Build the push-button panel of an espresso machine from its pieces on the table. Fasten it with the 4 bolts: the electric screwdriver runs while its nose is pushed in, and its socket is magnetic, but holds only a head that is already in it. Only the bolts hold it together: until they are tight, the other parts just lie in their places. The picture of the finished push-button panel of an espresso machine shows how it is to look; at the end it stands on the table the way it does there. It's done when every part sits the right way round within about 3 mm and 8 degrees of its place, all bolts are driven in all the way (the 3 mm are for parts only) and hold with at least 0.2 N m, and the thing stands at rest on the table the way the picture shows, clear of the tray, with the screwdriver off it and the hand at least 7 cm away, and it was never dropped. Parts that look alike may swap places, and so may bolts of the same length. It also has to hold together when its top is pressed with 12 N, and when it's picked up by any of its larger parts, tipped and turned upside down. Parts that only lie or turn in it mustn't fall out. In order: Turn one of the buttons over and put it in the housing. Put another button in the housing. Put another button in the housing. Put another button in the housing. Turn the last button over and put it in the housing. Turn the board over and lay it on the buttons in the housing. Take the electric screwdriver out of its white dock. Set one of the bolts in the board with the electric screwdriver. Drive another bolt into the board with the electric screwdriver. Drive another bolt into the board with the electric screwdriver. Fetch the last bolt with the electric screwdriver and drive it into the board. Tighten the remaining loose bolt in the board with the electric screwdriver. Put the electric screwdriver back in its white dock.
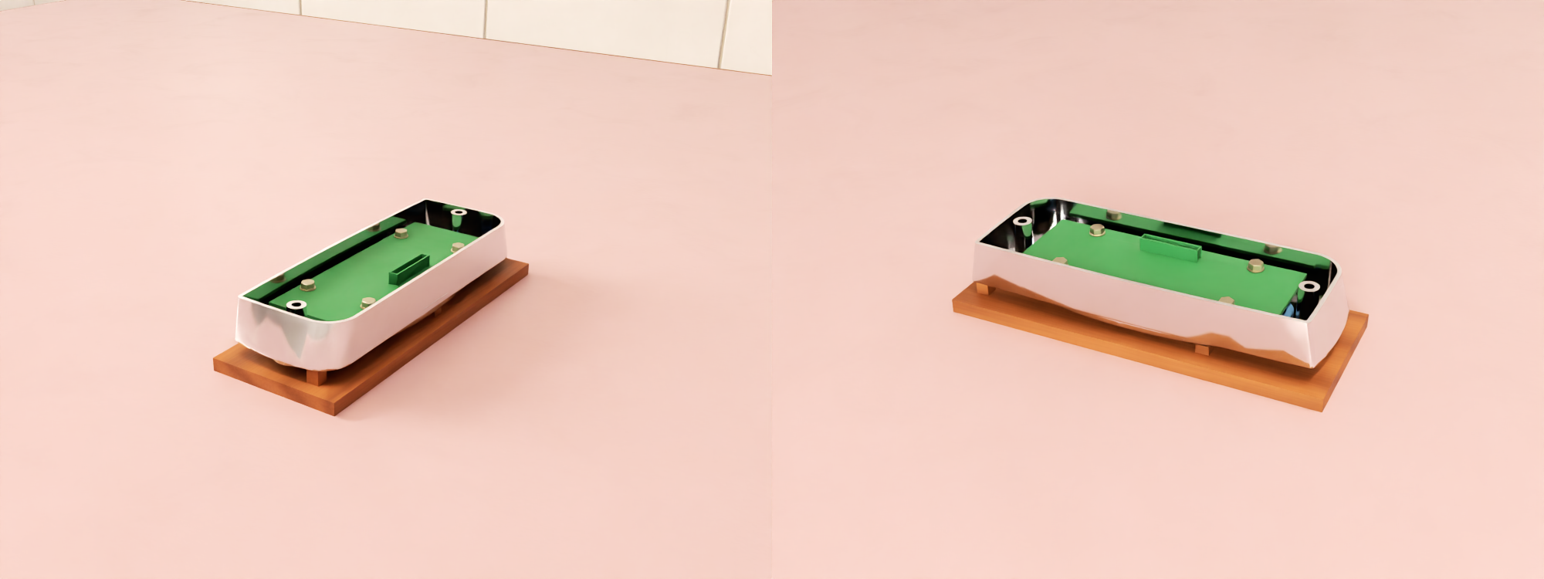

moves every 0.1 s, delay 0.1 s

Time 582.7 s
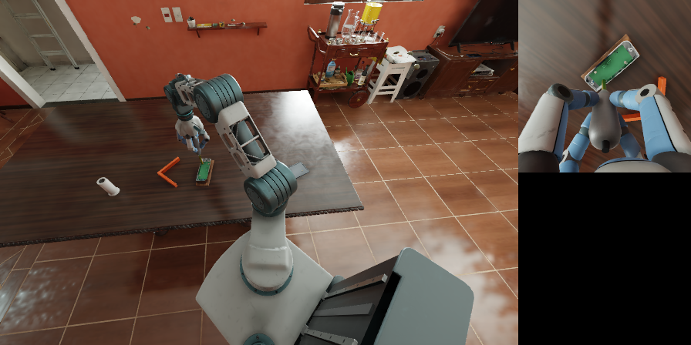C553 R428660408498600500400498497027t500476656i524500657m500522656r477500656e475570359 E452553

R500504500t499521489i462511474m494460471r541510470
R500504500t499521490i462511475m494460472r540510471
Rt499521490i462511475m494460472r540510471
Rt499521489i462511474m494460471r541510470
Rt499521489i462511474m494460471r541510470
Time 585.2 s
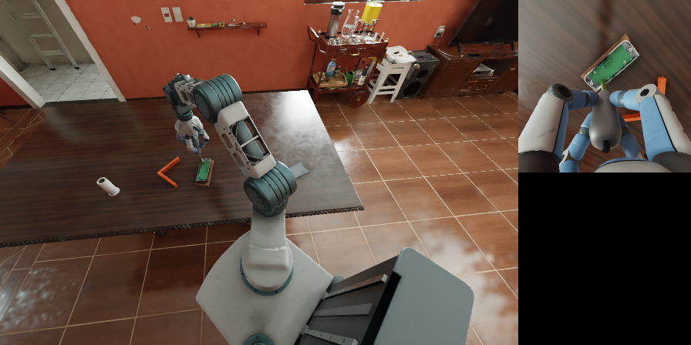C553 R428659408498600500400498497027t500476656i524500657m500522656r477500656e475570358 E452553

R501504500t499521489i462511474m494460470r541510470
R501504500t499521489i462511474m494460471r541510470
R500504500t499521489i462511474m494460471r540510470
Rt499521489i462511474m494460471r540510470
Rt499521489i462511474m494460471r541510470
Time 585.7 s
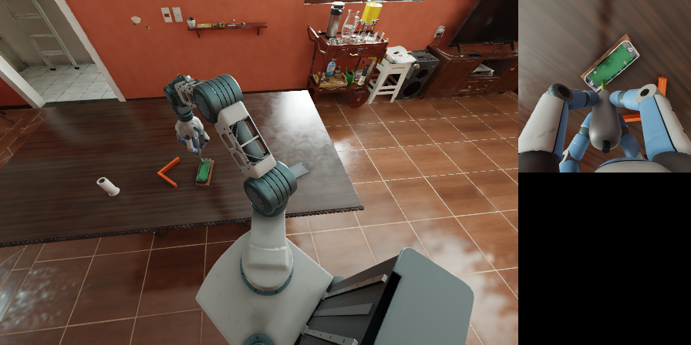C553 R428660408498600501400498497027t500476656i524500657m500522656r477500656e475570359 E452553

Rt499521489i462511474m494460471r541510470
Rt499521489i462511474m494460471r541510470
Rt499521489i462511474m494460471r540510470
R501501500t499521489i462511474m494460471r540510470
R501500500t499521489i462511474m494460471r541510470
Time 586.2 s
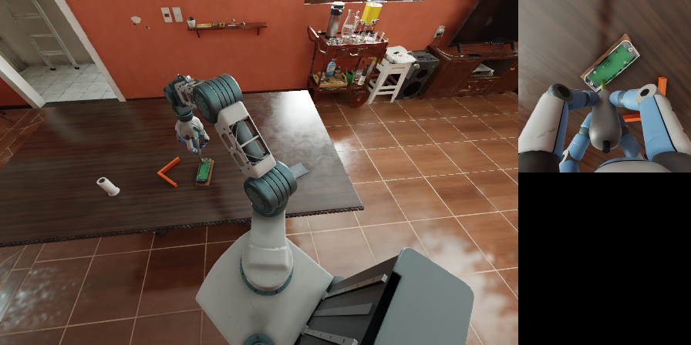C553 R428660408498600501400498497027t500476656i524500657m500522656r477500656e475570359 E452553

R501499500t499521489i462511474m494460471r541510470
R500498501t499521489i462511474m494460471r541510470
Rt499521489i462511474m494460471r541510470
R500499500t499521490i462511475m494460471r541510470
Rt499521489i462511474m494460470r541510469
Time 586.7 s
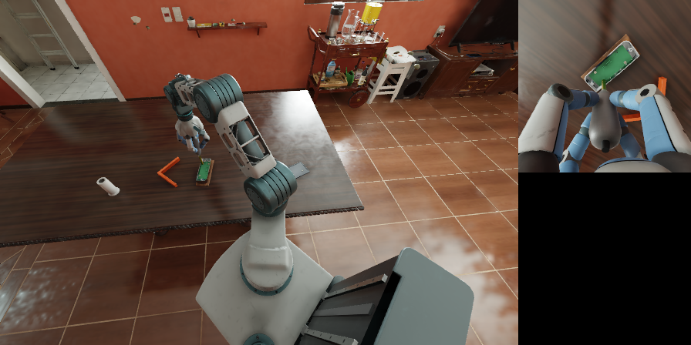C553 R428660408498600500400498497027t500476656i524500657m500522656r477500656e475569358 E452553

Rt499521490i462511475m494460471r541510470
Rt499521490i462511475m494460471r541510470
Rt499521490i462511475m494460471r541510470
Rt499521489i462511474m494459470r541510469
Rt499521489i462511474m494459470r541510469
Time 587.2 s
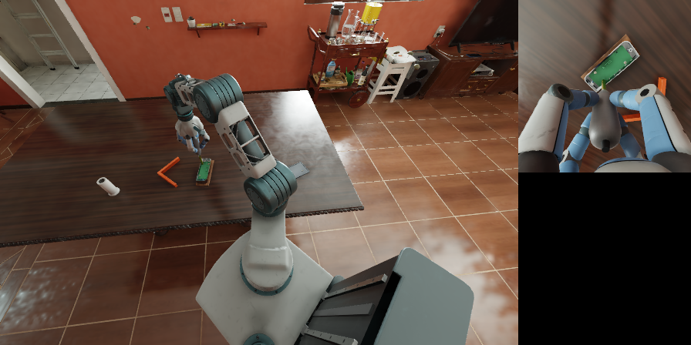C553 R428660408498600500400498497027t500476656i524500657m500522656r477500656e475569358 E452553

R500500500t499521489i462511474m494460470r541510469
Rt499521490i462511475m494460471r541510470
R500501500t499521489i462511474m494460471r541510470
R500502500t499521489i462511474m494460470r541510469
R500504500t499521489i462511474m494460471r541510470
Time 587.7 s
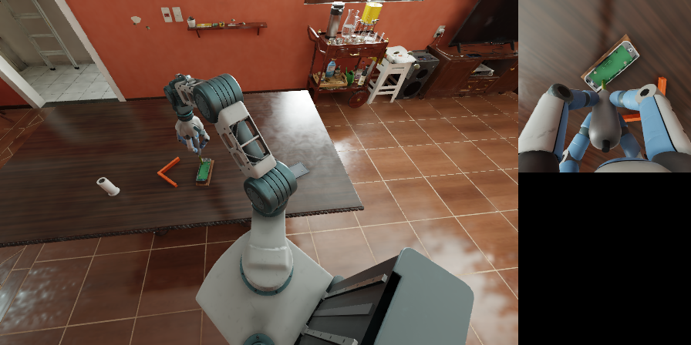C553 R428660408498600501400498497027t500476656i524500657m500522656r477500656e475569358 E452553

R499505500t499521489i462511474m494460471r541510470
R499505500t499521489i462511474m494460471r541510470
R500505501t499521489i462511474m494460471r541510470
R500505501t499521489i462511474m494460471r541510470
Rt499521489i462511474m494460471r541510470
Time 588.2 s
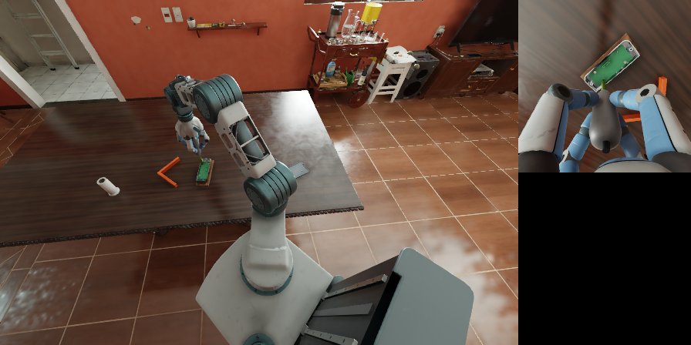C553 R428661408498600501400498497027t500476656i524500657m500522656r477500656e475570359 E452553

Rt499521489i462511474m494460471r541510470
R500505499t499521489i462511474m494460471r541510470
Rt499521489i462511474m494460471r541510470
Rt499521489i462511474m494460471r541510470
Rt499521489i462511474m494460471r541510470
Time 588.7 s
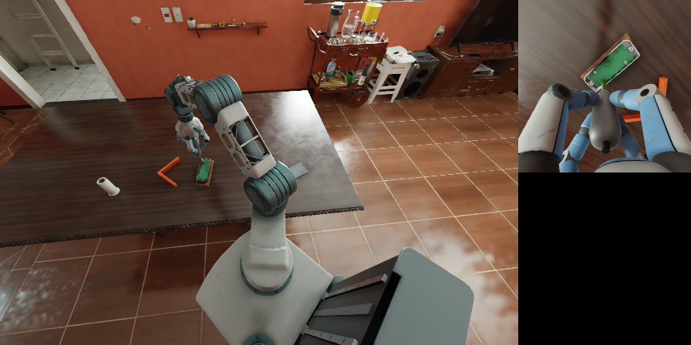C553 R427661408498600501400498497027t500476656i524500656m500522656r477500656e475570359 E452553

R501505500t499521489i462511474m494460471r541510470
Rt499521489i462511474m494460471r541510470
R501505499t499521490i462511475m494460472r541510471
Rt499521490i462511475m494460472r541510471
Rt499521490i462511475m494460472r540510471
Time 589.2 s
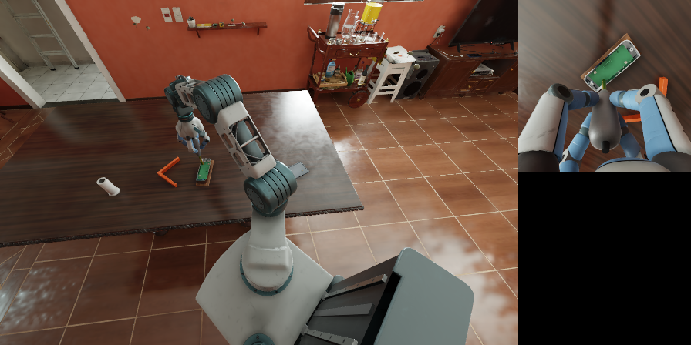C553 R428661408497600501400497496027t500476656i524500657m500522657r477500657e475570359 E452553

R500504499500501500500t499521490i462511475m494460472r540510471
Rt499521489i462511474m494460471r541510470
Rt499521489i462511474m494460471r541510470
Rt499521490i462511475m494460472r540510471
Rt499521490i462511475m494460472r540510471
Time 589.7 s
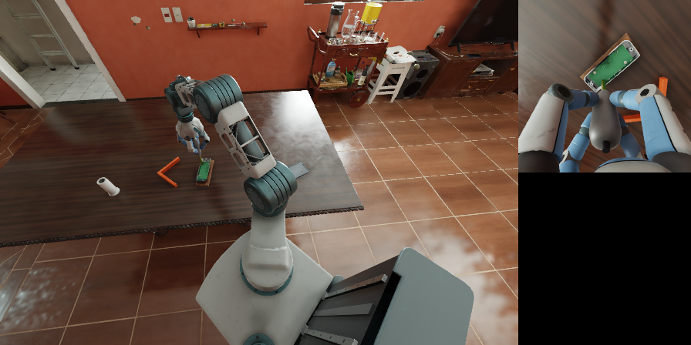C553 R428661408497600501400497497027t500476656i524500657m500522656r477500656e475570359 E452553

Rt499521490i462511475m494460472r540510471
Rt499521489i462511474m494460471r541510470
Rt499521489i462511474m494460471r541510470
Rt499521490i462511475m494460472r540510471
R500505500t499521490i462511475m494460472r540510471
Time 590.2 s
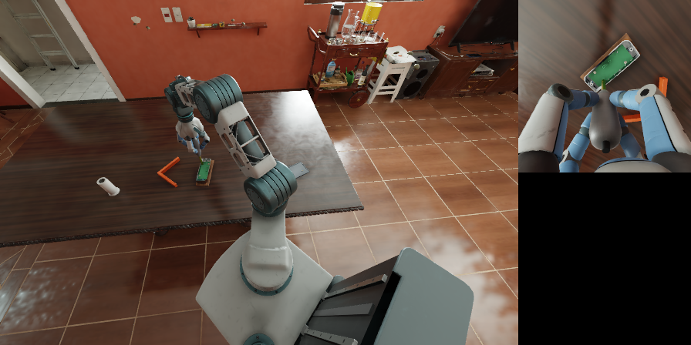C553 R428661408497600501400497497027t500476656i524500657m500522656r477500656e475570359 E452553

Rt499521490i462511475m494460472r540510471
R500505501t499521489i462511474m494460471r541510470
Rt499521489i462511474m494460471r541510470
Rt499521489i462511474m494460471r541510470
Rt499521490i462511475m494460472r540510471
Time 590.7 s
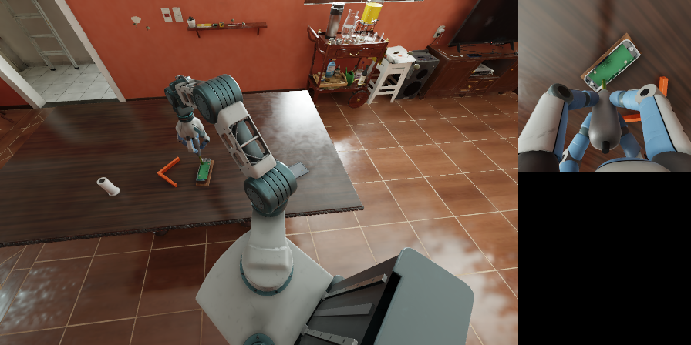C553 R428661408497600501400497497027t500476656i524500656m500522656r477500656e475570359 E452553

Rt499521490i462511475m494461472r540510471
Rt499521490i462511475m494460472r541510471
Rt499521490i462511475m494460471r541510470
Rt499521490i462511475m494460471r541510470
Rt499521489i462511474m494460471r541510470
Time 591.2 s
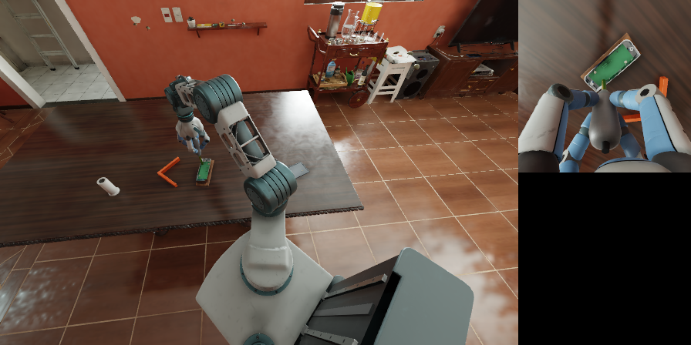C553 R428661408497600501400497497027t500476656i524500657m500522657r477500657e475570359 E452553

Rt499521490i462511475m494460472r541510471
Rt499521490i462511475m494460472r540510471
Rt499521490i462511475m494460472r541510471
Rt499521489i462511474m494460471r541510470
Rt499521489i462511474m494460471r541510470
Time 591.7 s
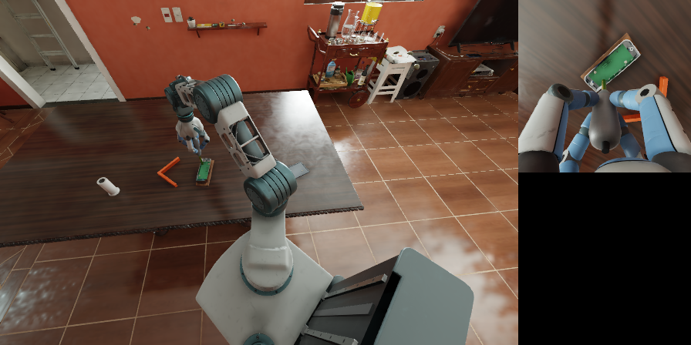C553 R428661408497600501400497497027t500476656i524500657m500522657r477500657e475570359 E452553

Rt499521489i462511474m494460471r541510470
R500505499t499521490i462511475m494460472r540510471
Rt499521490i462511475m494460472r540510471
Rt499521490i462511475m494460472r541510471
Rt499521489i462511474m494460471r541510470
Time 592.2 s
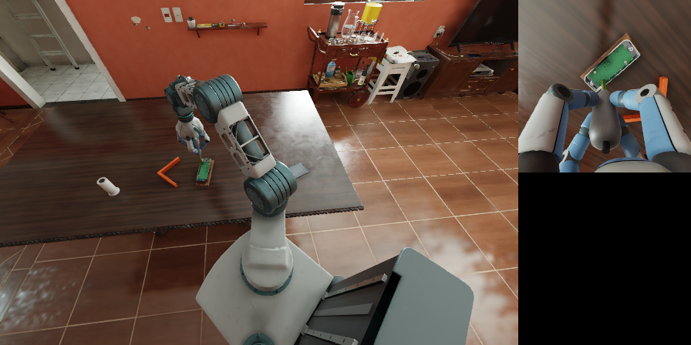C553 R427661408497600501400497497027t500476656i524500657m500522657r477500656e475570359 E452553

Rt499521489i462511474m494460471r541510470
Rt499521490i462511475m494460472r540510471
Rt499521490i462511475m494460472r540510471
Rt499521490i462511475m494460472r541510471
Rt499521489i462511474m494460471r541510470
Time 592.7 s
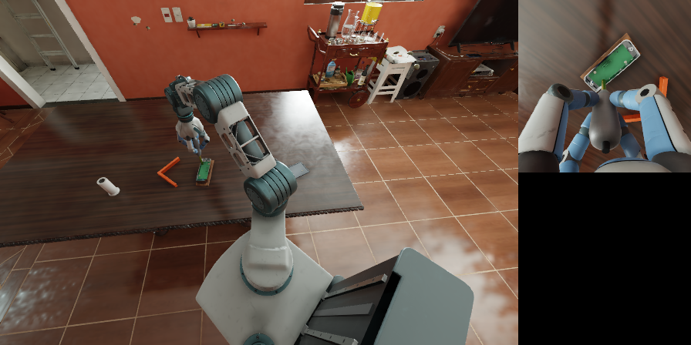C553 R427661408497600501400497497027t500476656i524500657m500522657r477500656e475570359 E452553

Rt499521489i462511474m494460471r541510470
Rt499521490i462511475m494460472r540510471
Rt499521490i462511475m494460472r540510471
Rt499521490i462511475m494460472r541510471
Rt499521490i462511475m494460471r541510470
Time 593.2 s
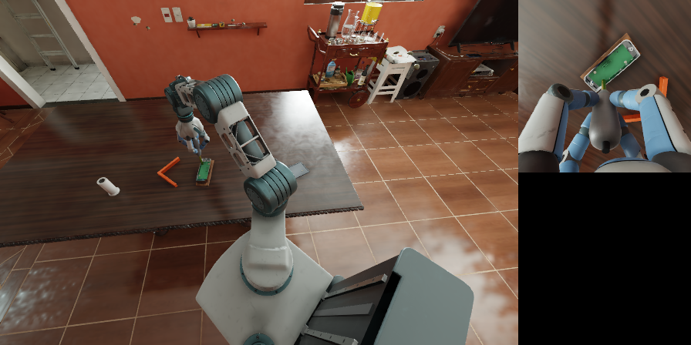C553 R427661408497600501400497497027t500476656i524500657m500522657r477500656e475570359 E452553

Rt499521489i462511474m494460471r541510470
Rt499521490i462511475m494460472r540510471
Rt499521490i462511475m494460472r540510471
Rt499521490i463511475m494460472r541510471
Rt499521490i463511475m494460471r541510470
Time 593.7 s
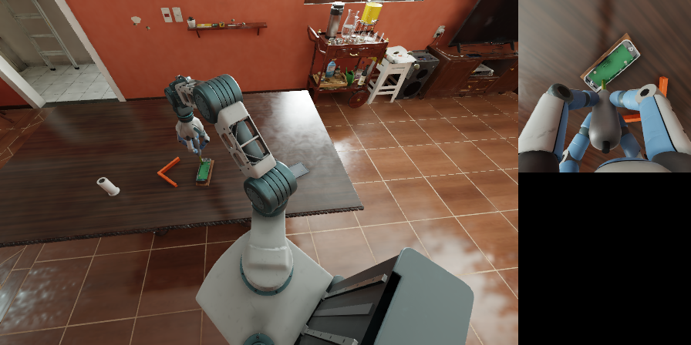C553 R427661408497600501400497497027t500476656i524500657m500522657r477500656e475570359 E452553

Rt499521490i462511475m494460471r541510470
Rt499521490i462511475m494460472r540510471
Rt499521490i462511475m494460472r540510471
Rt499521489i463511474m494460471r541510470
Rt499521490i463511475m494460471r541510470
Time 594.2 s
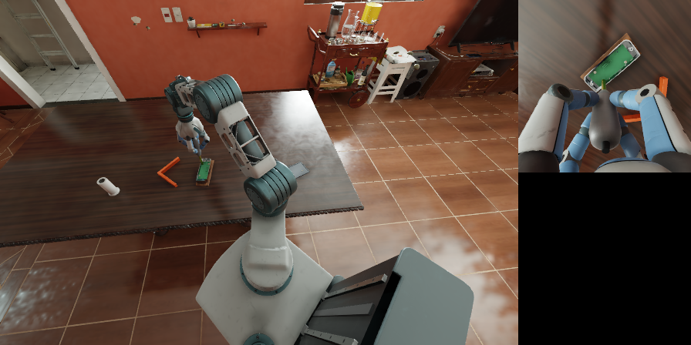C553 R427661408497600501400497497027t500476656i524500657m500522657r477500656e475570359 E452553

Rt499521490i463511475m494460472r541510471
Rt499521490i463511475m493460472r540510471
Rt499521490i463511475m494460471r540510471
Rt499521490i463511475m494460471r541510470
Rt499521490i463511475m494460471r541510470
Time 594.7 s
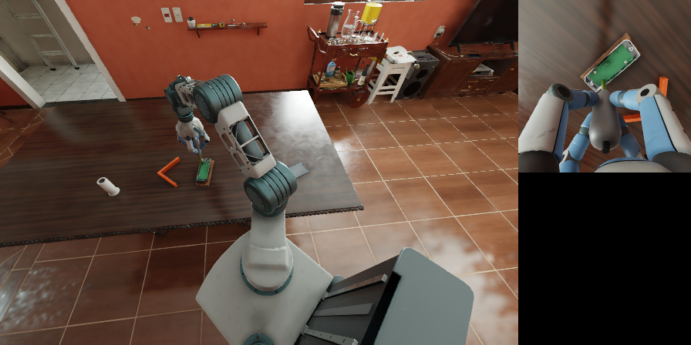C553 R427661408497600501400497497027t500476656i524500656m500522656r477500656e475570359 E452553

Rt499521490i463511475m493460472r541510471
Rt499521490i463511475m493460472r540510471
Rt499521490i463511475m493460471r540510471
Rt499521490i463511475m494460471r541510470
Rt499521490i463511475m493460471r541510470
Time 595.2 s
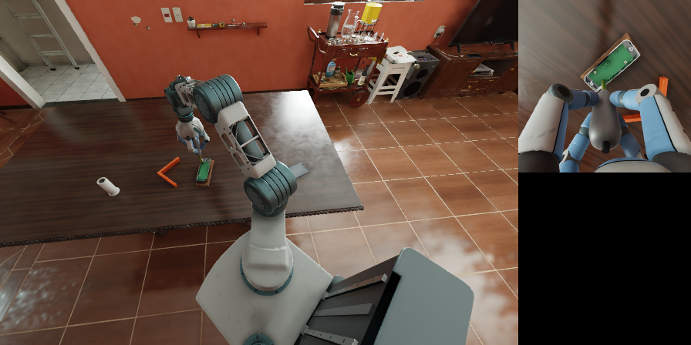C553 R428661408497600501400497497027t500476656i524500656m500522656r477500656e475570359 E452553

Rt499521490i463511475m493460471r541510470
Rt499521490i463511475m493460472r540510471
R501502501499500501500t499521490i463511475m493460472r540510471
R505501502498500503500t499521490i463511475m493460471r541510470
R511501504496500508500t499521490i463511475m494460471r541510470e521502509
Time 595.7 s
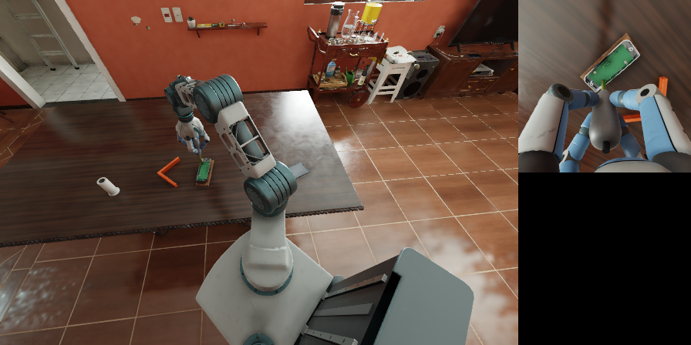C553 R428661408497600501400497497027t500476656i524500656m500522657r477500656e475570359 E452553

R516503507493500512500t499521490i463511475m494460471r541510470
R520506510492500515500t499521490i463511475m494460471r541510471
R521508512491500517500t499521490i463511475m493460471r541510470
R521509511490500518500t499521490i463511475m493461472r541510470
R518507510491500515500t499521490i463511475m493461472r541510470
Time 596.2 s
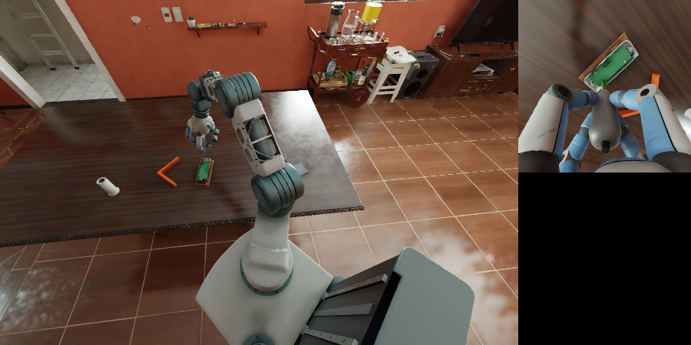C553 R436661413473596488404473499027t500476656i524500656m500522656r477500656e492573369 E452553

R509503506495500509500t499521490i463511475m493460471r541510470
R500496500499500502500t499521490i463511475m494460471r541510470
R494487495502500496500t499521489i463511475m494460470r542510469
R493481494504502493500t499521489i463511475m494459470r541510469
R496482493504506490500t499521489i463511475m494460470r541510470
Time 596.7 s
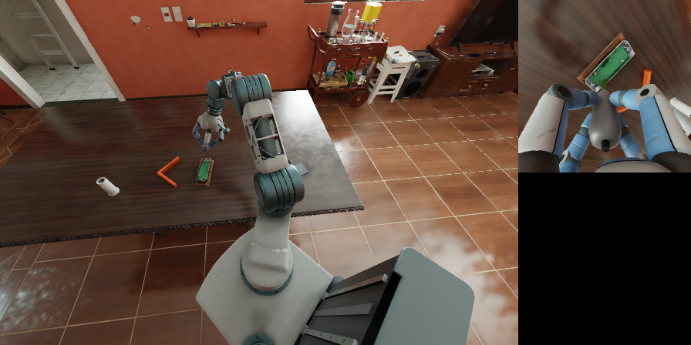C553 R438660413466593483406466500027t500476656i524500656m500522656r477500656e494574370 E452553

R501486491504511488500t499521489i463511475m494460471r541510470
R504488489504517485500t499521489i463511475m494460471r541510470
R508488488504521484500t499521490i463511475m494460471r541510470
R513490488504525485500t499521489i463511475m494460470r541510470
R519493491503527487500t499521490i463511475m494460471r541510470
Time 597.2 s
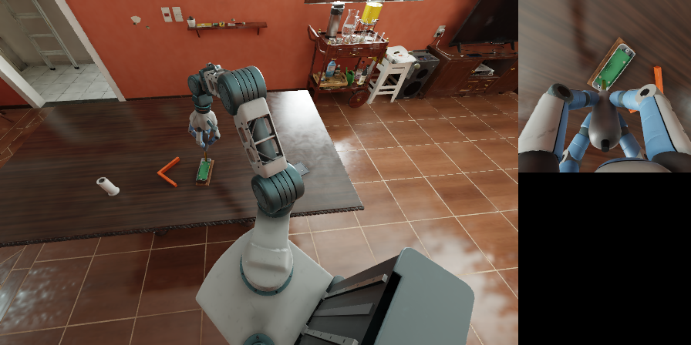C553 R440653409488599497404489526027t500476656i524500656m500522656r477500656e489563356 E452553

R526497494502528491500t499521490i463511475m494460471r541510470
R532499496500530494500t499521490i463511475m494460471r541510470
R536499497500530497500t499521489i463511475m494460470r541510469e520493493
R538498497500530499500t499521489i463511475m494460471r541510469
R539499498500530500500t499521489i463511475m494460471r541510469
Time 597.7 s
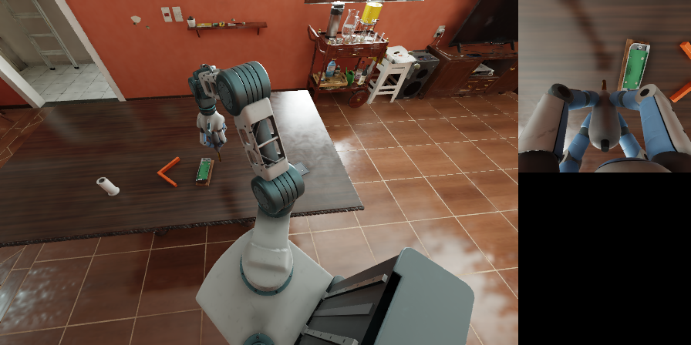C553 R456652406500600501429499571027t500476656i524500656m500522656r477500656e496558350 E452553

R538499499500530500500t499521489i463511475m494460471r541510470
R537499499499530500500t499521489i463511475m494460471r541510469
R538499498499530500500t499521489i463511475m494460471r541510469
R537498499500529500500t499521489i463511475m494460471r541510469
R537498499500529500500t499521489i463511475m494460471r541510469
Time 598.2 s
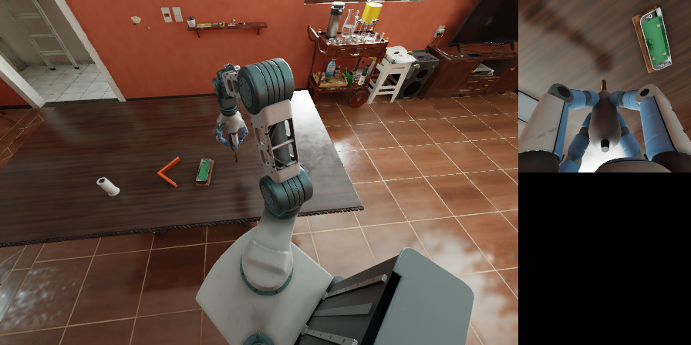C553 R474652405499600501472499596027t500476656i524500656m500522656r477500656e504556347 E452553

R537498497500530500500t499521489i463511475m494460471r541510469
R538498496499530499500t499521489i463511475m494460471r541510470
R536497496499529499500t499521489i463511475m494460471r541510470
R535498496500529500500t499521489i463511475m494460471r541510469
R537500496500530500500t499521489i463511475m494460471r541510469
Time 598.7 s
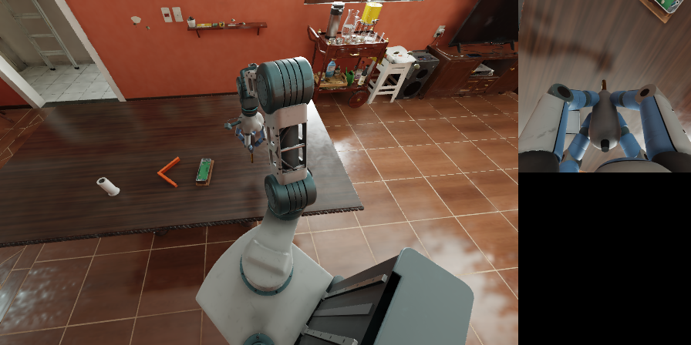C553 R496651404500600501531499595027t500476656i524500656m500522656r477500656e515553342 E452553

R538501496500530500500t499521489i463511475m494460471r541510469e518499494
R538500497500530499500t499521489i463511475m494460471r541510470
R538499496500529499500t499521489i463511475m494460471r541510470
R537498495500529500500t499521489i463511475m494460470r541510469
R537499494500530500500t499521489i463511475m494460470r541510469
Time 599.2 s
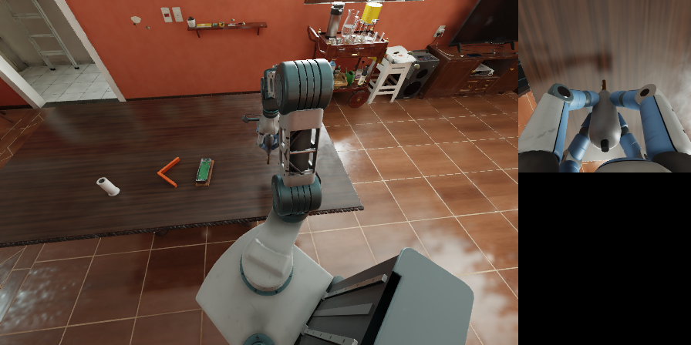C553 R516652402501600501576499565027t500476656i524500656m500522656r477500656e523552339 E452553

R537499494500530500500t499521489i463511475m494460470r541510469
R537500495500529500500t499521489i463511475m493460471r541510470
R537501497500529499500t499521489i463511475m493460471r541510469
R537503497500530499500t499521489i463511475m493460471r541510469
R536506496500530499500t499521489i463511475m493460471r541510469e515502501
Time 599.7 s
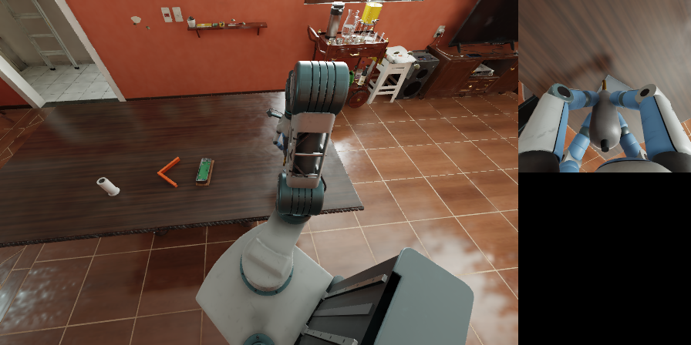C553 R535652400501600500599499515027t500476656i524500656m500522656r477500656e529552337 E452553

R535509496500530499500t499521489i463511475m493460471r541510469
R534513496500529499500t499521489i463511475m493460471r541510469
R531516497501527499500t499521489i463511475m493460471r541510469
R526516497501522499500t499521489i463511475m493460471r541510469
R519513497500515499500t499521489i463511475m493460471r541510469
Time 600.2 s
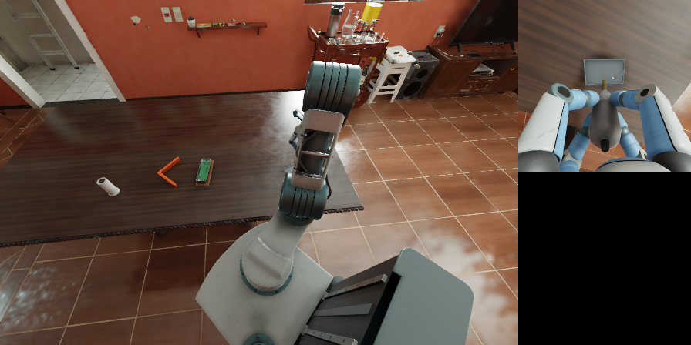C553 R552658398501600500594499467027t500476656i524500656m500522656r477500656e536553340 E452553

R509506499500507499500t499521489i463511475m493460471r541510469
Rt499521489i463511475m493460471r541510469
R499498500500500500500t499521489i463511475m493460471r541510469
Rt499521489i463511475m493460471r541510469
Rt499521489i463511475m493460471r541510469
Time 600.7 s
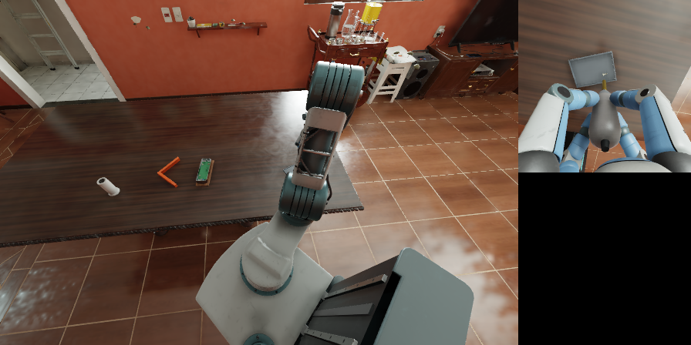C553 R557662398502600500589498454027t500476656i524500656m500522656r477500656e538554342 E452553

Rt499521489i463511475m493460471r541510469
Rt499521489i463511475m493460471r541510469
Rt499521489i463511475m493460471r541510469
Rt499521489i463511475m493460471r541510469
Rt499521489i463511475m493460471r541510469
Rt499521489i463511475m493460471r541510469
Rt499521489i463511475m493460471r541510469
Rt499521489i463511475m493460471r541510469
Rt499521489i463511475m493460471r541510469
Rt499521489i463511475m493460471r541510469
Rt499521489i463511475m493460471r541510469
Rt499521489i463511475m493460471r541510469
Rt499521489i463511475m493460471r541510469
Rt499521489i463511475m493460471r541510469
Rt499521489i463511475m493460471r541510469
Rt499521489i463511475m493460472r541510470
Rt499521489i463511475m493460472r541510470
Rt499521489i463511475m493460471r541510469
Rt499521489i463511475m493460471r541510469
Rt499521489i463511475m493460471r541510469
Rt499521489i463511475m493460472r541510470
Rt499521489i463511475m493460472r541510470
Rt499521489i463511475m493460471r541510469
Rt499521489i463511475m493460471r541510469
Rt499521489i463511475m493460471r541510469
Rt499521489i463511475m493460472r541510470
Rt499521489i463511475m493460472r541510470
Rt499521489i463511475m493460471r541510469
Rt499521489i463511475m493460471r541510469
Rt499521489i463511475m493460471r541510469
R500500501t499521489i463511475m493460472r541510470
R498500505501500501500t499521489i463511475m493460472r541510470
R496501508502500501500t499521489i463511475m493460471r541510469
R497503507t499521489i463511475m493460471r541510469
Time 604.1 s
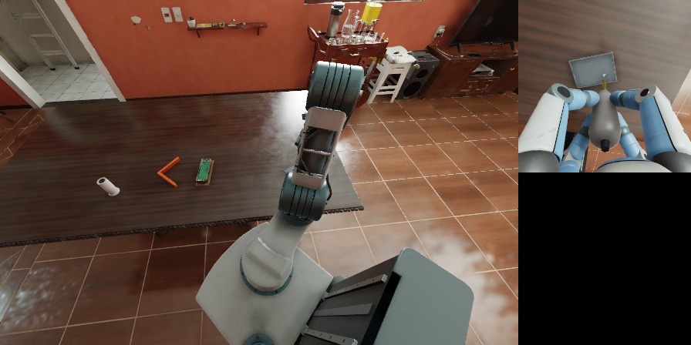C553 R557662398501600500589499454027t500476656i524500656m500522656r477500656e538555343 E452553

R498504504t499521489i463511475m493460471r541510469
R500503502t499521489i463511475m493460472r541510470
R500502501t499521489i463511475m493460472r541510470
R500502500t499521489i463511475m493460472r541510470
R499501500500498500500t499521489i463511475m493461472r541510470
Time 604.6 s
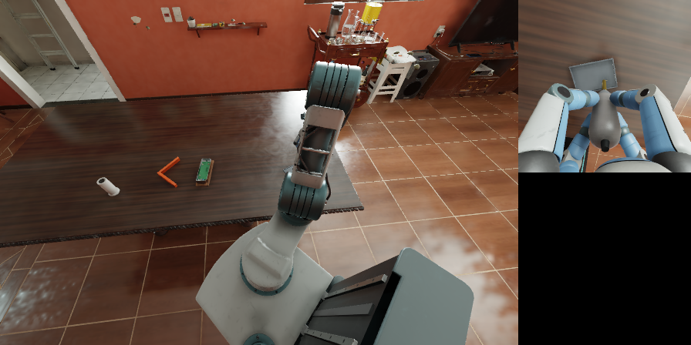C553 R556664401501600501589500454027t500476656i524500656m500522656r477500656e538556345 E452553

R496501499500490500500t499521489i463511475m493461472r541510470
R494501500500482500500t499521489i463511475m493461472r541510470
R492500500500475500500t499521489i463511475m493461473r541510470
R491500500500471500500t499521489i463511475m493461473r541510470
R489500499500468500500t499521489i463511475m493461472r541510470
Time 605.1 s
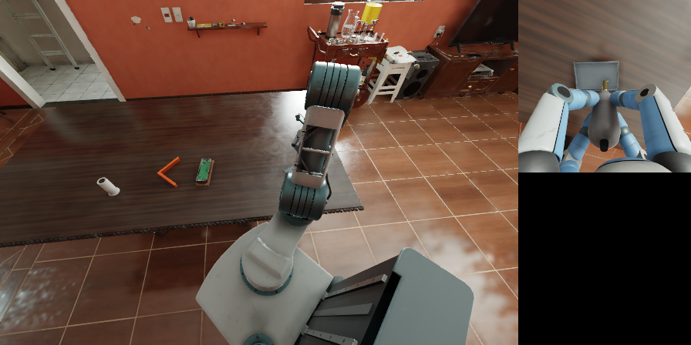C553 R554664401501600502597499476027t500476656i524500656m500522656r477500656e537555345 E452553

R488500499500466501500t499521489i463511475m493461472r541510470
R488500499500464501500t499521489i463511475m493461472r541510470
R489500498500462500500t499521489i463511475m493461472r541510470e502501497
R489500498500461500500t499521489i463511475m493461473r541510470
R489500499499461500500t499521489i463511475m493461473r541510470
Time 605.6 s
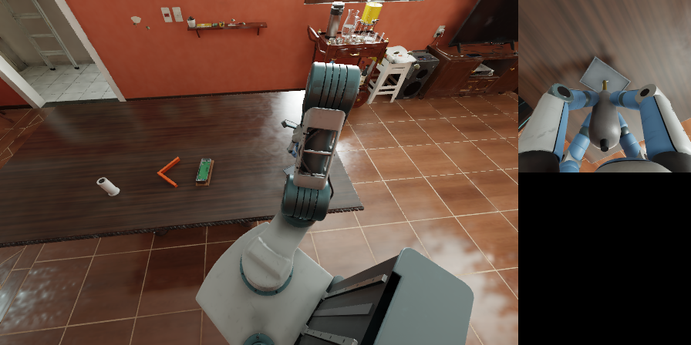C553 R547664400501600502589499545027t500476656i524500656m500522656r477500656e537555342 E452553

R489500500499461500500t499521489i463511475m493461472r541510470
R489500500500462500500t499521489i463511475m493461472r541510470
R490500499500464501500t499521488i463511475m493461472r541510470
R490500499500466501500t499521489i463511475m493461472r541510470
R490500499500468500500t499521489i463511475m493461472r541510470
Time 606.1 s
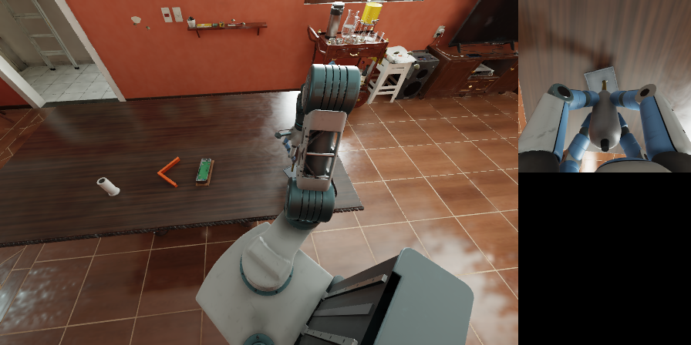C553 R542664400500600502546498589027t500476656i524500656m500522656r477500656e536555342 E452553

R491501499500471500500t499521489i463511475m493461472r540510471
R492501499500475500500t499521489i463511475m493461472r540510471
R494501499499481500500t499521489i463511475m493461472r540510471
R494501499499490500500t499521489i463511475m493461472r540510471
R494501499500497501500t499521489i463511475m493461473r540510471
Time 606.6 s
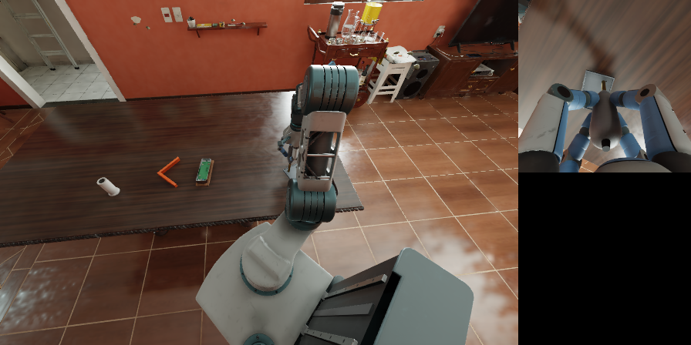C553 R538664399500600502498498600027t500476656i524500657m500522656r477500656e535555342 E452553

R495501498t499521489i463511475m493461473r540510472
R496501498t499521489i463511475m493461472r540510471
R497501499t499521489i463511475m493461472r540510471
R498500499t499521489i463511475m493461473r540510472
R499499499t499521489i463511475m493461473r540510472
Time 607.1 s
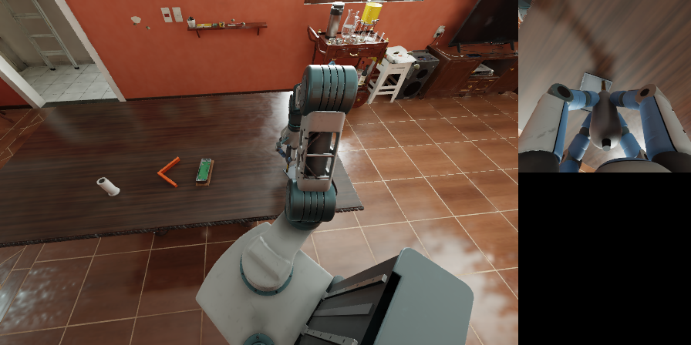C553 R536664399499600502494498600027t500476656i524500657m500522656r477500656e534555341 E452553

R500498500t499521489i463511475m493461472r540510471
R500497500t499521489i463511475m493461472r540510471
R502494502t499521489i463511475m494461472r540510471
R505489506t499521489i463511475m494460472r541510471
R507488508t499521489i463511475m494460472r541510470e505502500
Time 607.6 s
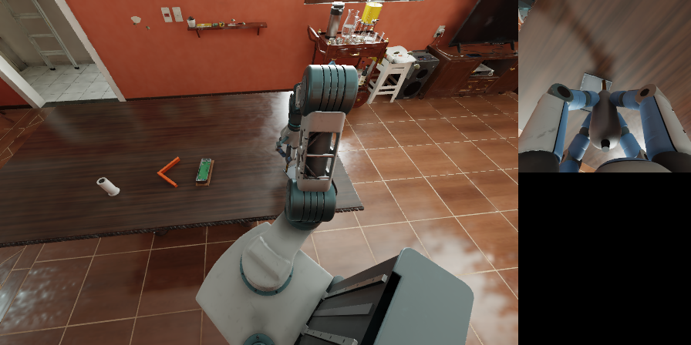C553 R536663399499600501495499600027t500476656i524500656m500522656r477500656e534554340 E452553

R505492506t499521489i463511475m494461472r541510471
Rt499521489i463511475m493461472r540510471
Rt499521489i463511475m494461472r540510471
Rt499521489i463511475m494460472r541510471
Rt499521489i463511475m494460472r541510470
